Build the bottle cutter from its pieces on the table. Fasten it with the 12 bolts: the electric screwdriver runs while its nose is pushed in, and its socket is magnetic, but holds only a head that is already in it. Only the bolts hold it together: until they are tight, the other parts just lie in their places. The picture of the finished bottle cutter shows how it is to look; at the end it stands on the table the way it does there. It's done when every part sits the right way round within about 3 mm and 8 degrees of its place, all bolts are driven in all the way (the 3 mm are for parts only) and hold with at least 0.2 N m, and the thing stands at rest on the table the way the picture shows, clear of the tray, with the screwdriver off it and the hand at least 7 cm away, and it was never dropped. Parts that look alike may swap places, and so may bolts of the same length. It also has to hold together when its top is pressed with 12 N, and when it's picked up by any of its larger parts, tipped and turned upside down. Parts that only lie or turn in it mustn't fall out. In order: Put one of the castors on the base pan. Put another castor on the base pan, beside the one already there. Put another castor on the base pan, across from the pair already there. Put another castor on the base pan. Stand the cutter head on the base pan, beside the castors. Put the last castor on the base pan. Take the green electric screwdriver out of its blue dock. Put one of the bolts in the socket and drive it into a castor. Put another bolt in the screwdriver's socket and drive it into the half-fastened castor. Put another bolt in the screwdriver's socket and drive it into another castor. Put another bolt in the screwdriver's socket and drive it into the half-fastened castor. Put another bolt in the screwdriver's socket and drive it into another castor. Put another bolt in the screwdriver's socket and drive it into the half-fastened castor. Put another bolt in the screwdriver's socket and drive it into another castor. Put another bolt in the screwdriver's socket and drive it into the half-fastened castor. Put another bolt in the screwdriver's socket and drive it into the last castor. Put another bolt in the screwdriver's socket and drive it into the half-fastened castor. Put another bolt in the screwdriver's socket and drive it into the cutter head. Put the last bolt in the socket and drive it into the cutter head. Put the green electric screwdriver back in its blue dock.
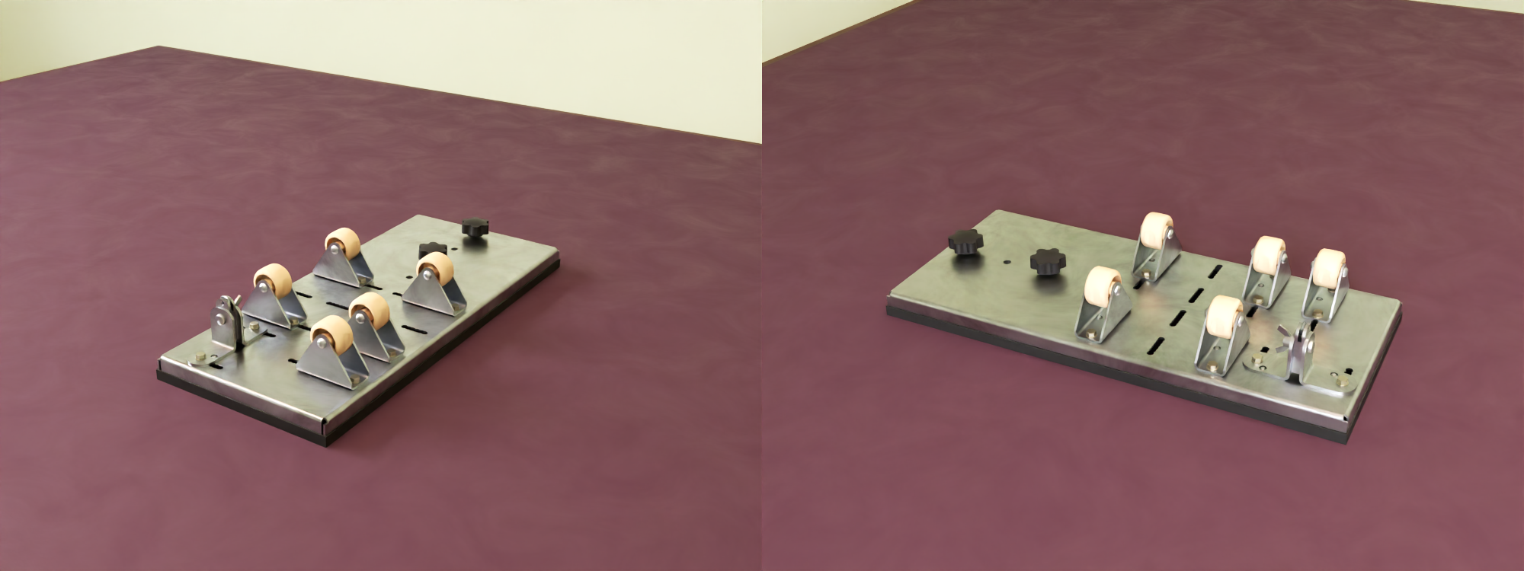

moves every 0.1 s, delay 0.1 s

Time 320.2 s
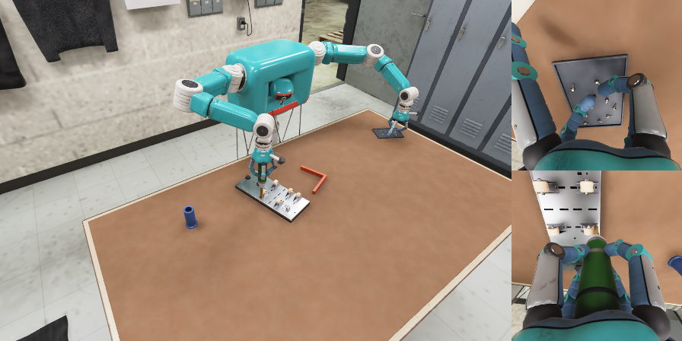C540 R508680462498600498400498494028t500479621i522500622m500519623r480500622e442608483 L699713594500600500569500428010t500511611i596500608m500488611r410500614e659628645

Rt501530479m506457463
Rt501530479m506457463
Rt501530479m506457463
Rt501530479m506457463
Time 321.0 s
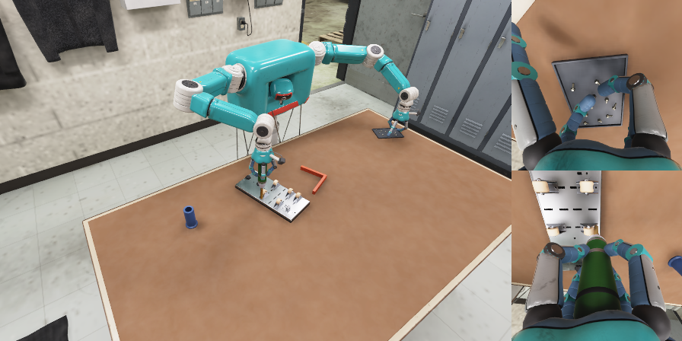C540 R508680462498600498400498494028t500479621i522500622m500519623r480500622e442609483 L699713594500600500569500428010t500511611i596500608m500488611r410500614e659628645

Rt501530480m506457464
Rt501530479m506457463
Rt501530479m506457463
Rt501530480m506457464
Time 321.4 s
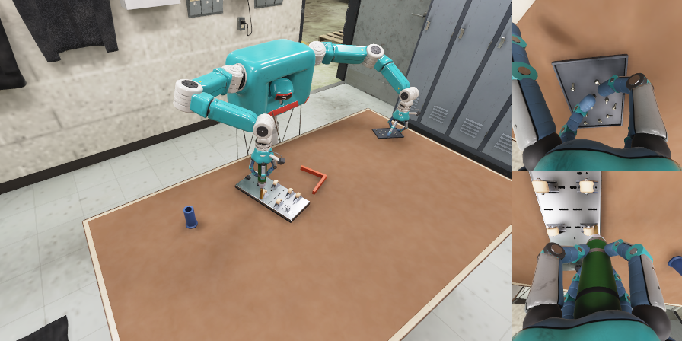C540 R508681462498600498400498494028t500479621i522500622m500519623r480500622e442609483 L699713594500600500569500428010t500511611i596500608m500488611r410500614e659628645

Rt501530480m506457464
R499505501t501530479m506457463
Rt501530479m506457463
Rt501530480m506457464
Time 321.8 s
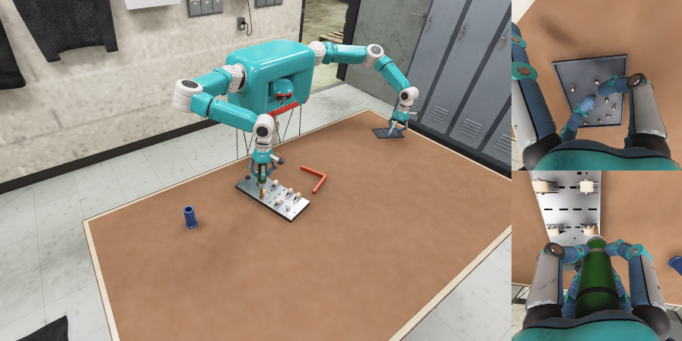C540 R508681462498600498400498494028t500479621i522500622m500519623r480500622e442609483 L699713594500600500569500428010t500511611i596500608m500488611r410500614e659628645

Rt501530480m506457464
Rt501530479m506457463
Rt501530479m506457463
Rt501530480i457500462m506457464
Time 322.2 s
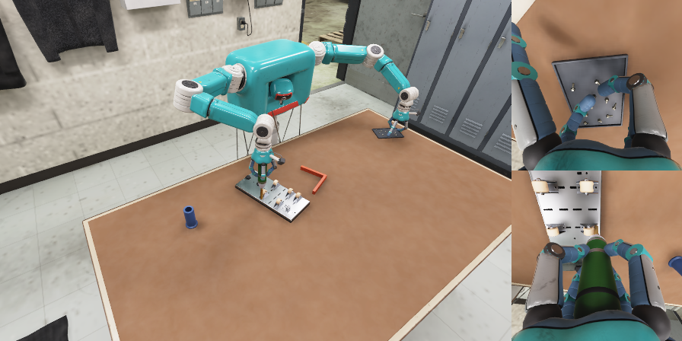C540 R508681462498600498400498494028t500479621i522500622m500519623r481500622e442609483 L699713594500600500569500428010t500511611i596500608m500488611r410500614e659628645

R499505501t501530480m506457464
Rt501530480m506457464
Rt501530479m506457463
Rt501530479m506457463
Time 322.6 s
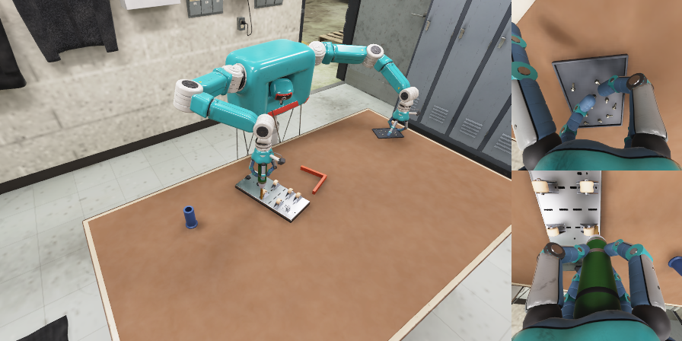C540 R508681462498600498400498494028t500479621i522500622m500519623r480500622e442609483 L699713594500600500569500428010t500511611i596500608m500488611r410500614e659628645

Rt501530479i457500461m506457463
Rt501530480m506457464
Rt501530480i457500462m506457464e489550499
Rt501530480m506457463
Rt500530479i458500465m500456461r541500464
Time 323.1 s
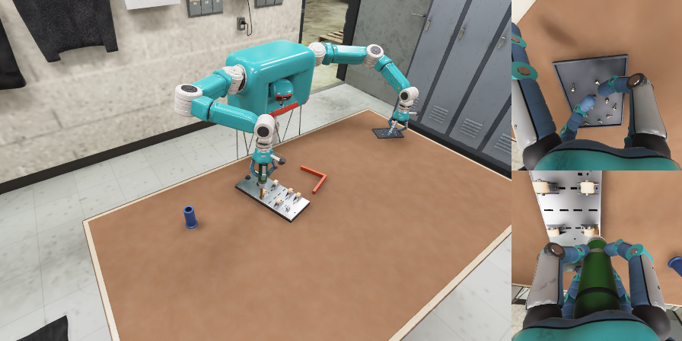C540 R508681462498600497400497493028t500479621i522500622m500520623r481500622e441613482 L698714594500600500569500428010t500511611i596500608m500488611r410500614e659629646

R498505500
Rm500457461
hold
hold
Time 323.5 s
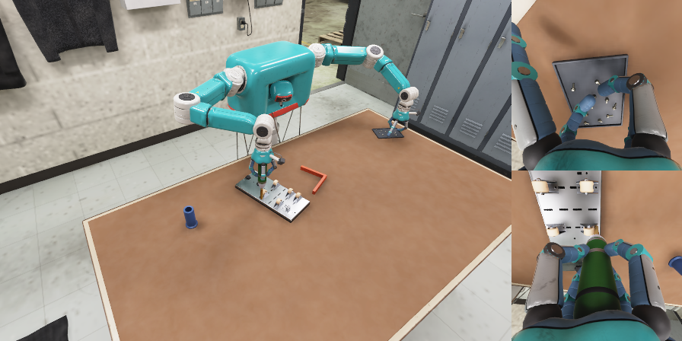C540 R508681462498600498400498494028t500479621i522500622m500519623r481500622e439621482 L699713594500600500569500428010t500511611i596500608m500488611r410500614e659629646

hold
hold
hold
hold
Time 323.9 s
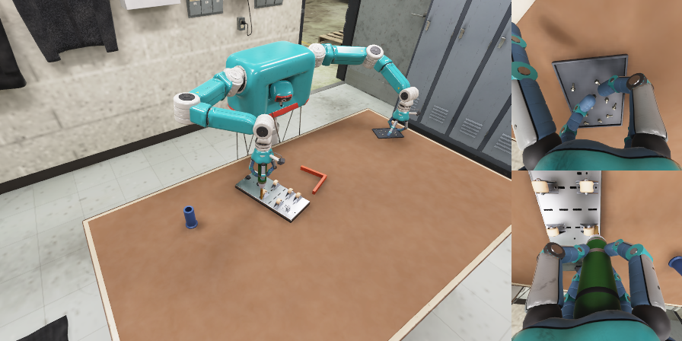C540 R508681462498600498400498494028t500479621i522500622m500519623r481500622e439621482 L699713594500600500569500428010t500511611i596500608m500488611r410500614e659629646

hold
hold
hold
hold
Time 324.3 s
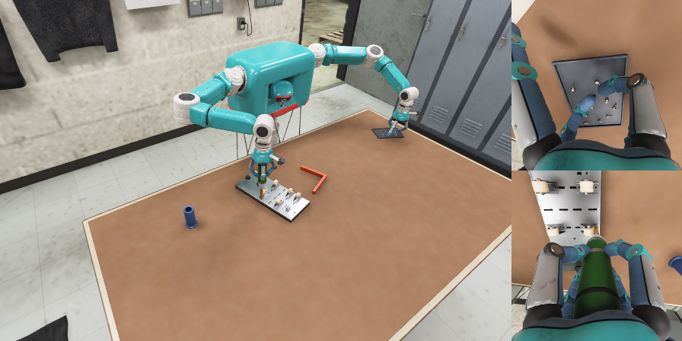C540 R508681462498600498400498494028t500479621i522500622m500519623r481500622e439621482 L699713594500600500569500428010t500511611i596500608m500488611r410500614e659629646

Ri458500464
hold
hold
hold
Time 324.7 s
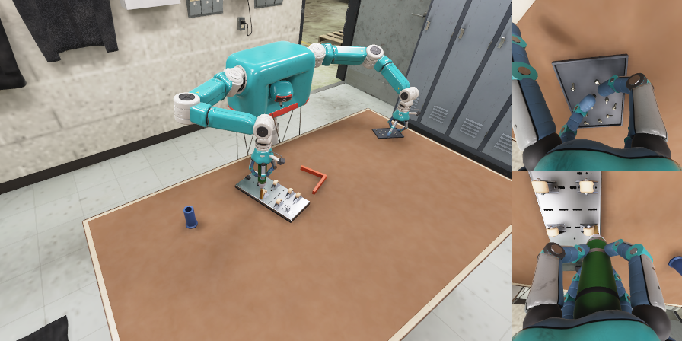C540 R508681462498600498400498494028t500479621i522500622m500519623r481500622e439621482 L699713594500600500569500428010t500511611i596500608m500488611r410500614e659629646

hold
hold
hold
hold
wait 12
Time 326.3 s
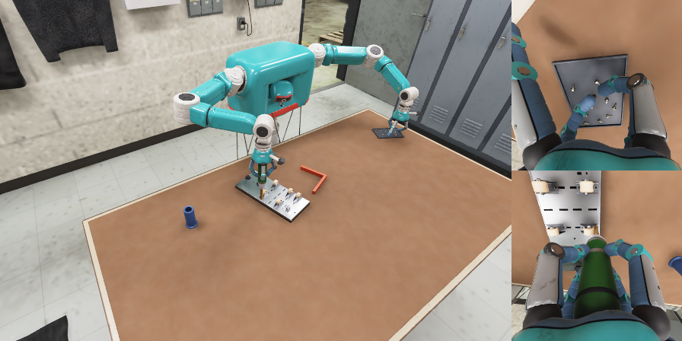C540 R508681462498600498400498494028t500479621i522500622m500519623r481500622e439621482 L699713594500600500569500428010t500511611i596500608m500488611r410500614e659629646

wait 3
R499502501 L499500499501496501500t500503500m500498500
R499495501 L498505498503487504500
R499486501 L498508497505481506500t500502500
R499478501 L498509498504484505500
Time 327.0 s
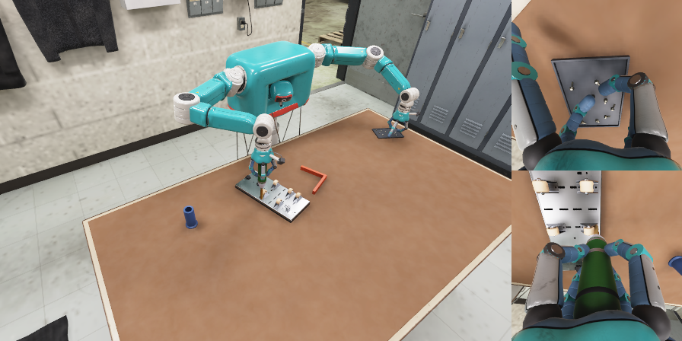C540 R508680462498600498400498494028t500479621i522500622m500519623r481500622e439620482 L698714593497600502575504434013t500513611i596500608m500487611r410500614e659631644

R499471501 L499508500502491503500
R499473501 L500507502501496501500
R499479500 L500504500
R499485500 L500502500
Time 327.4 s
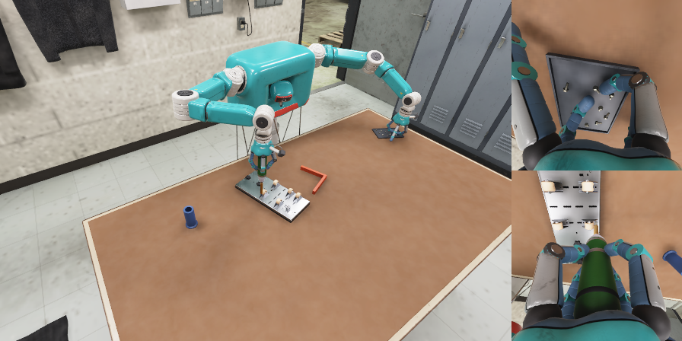C540 R507671462498600498400498494028t500479621i522500622m500519623r481500622e439617483 L698719593491599505585510448014t500514611i596500608m500486611r410500614e659635639

R500489501 L499501500t500496501m500505500r494500495
R500492501 L499501501
Lm500505500
Lt500497501m500505500
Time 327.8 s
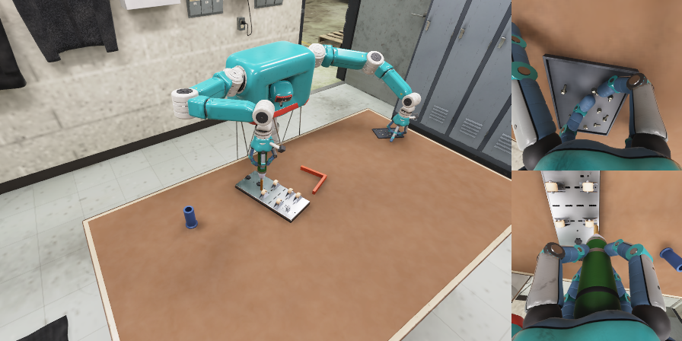C540 R507667462498600498400498494028t500479621i522500622m500519623r481500622e439616483 L698719592491599505585510448007t500510610i596500608m500489611r407500611e659635639

Lt500497501m500505500
Lt500497501m500505500
Lt500496501m500504500
Lt500500499i499500501m500502498
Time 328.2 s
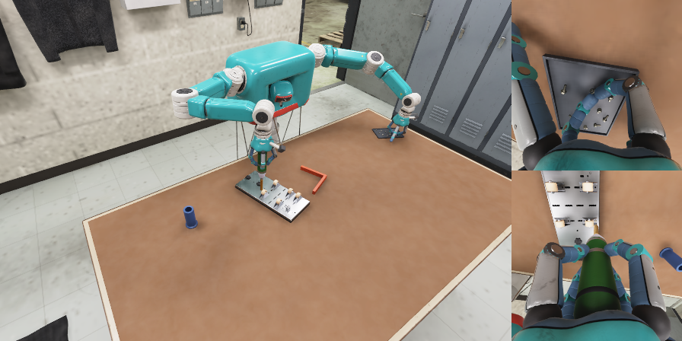C540 R507667462498600498400498494028t500479621i522500622m500519623r481500622e439616483 L698719593491599505585510448000t500506610i596500608m500494611r404500609e659635639

Lt500498498i496500503m500505496r502500502
Li495500504m500505495r503500503
Lt500496498i495500504m500506496r504500504
Li495500504m500507496r504500504
